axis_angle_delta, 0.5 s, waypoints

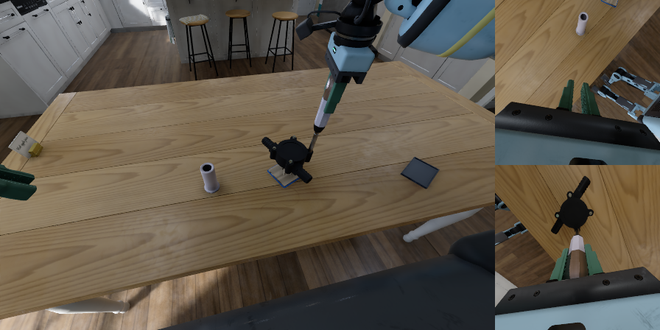R 535 -271 1026, 1 0 -100, 96 -29 1, 28. L 403 254 1050, 21 -37 -91, -87 -50 0, 15. Base. Head -12 50. Camera 204 -16 1258, 63 -13 -77, -21 -98 0

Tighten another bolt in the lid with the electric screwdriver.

right position: 0.1 0.1 -0.8; rotation: 0.71 0.64 -0.29 0.3; gripper: 0.0
left position: 0.1 0.0 0.0
base: 0.0 0.0 0.0
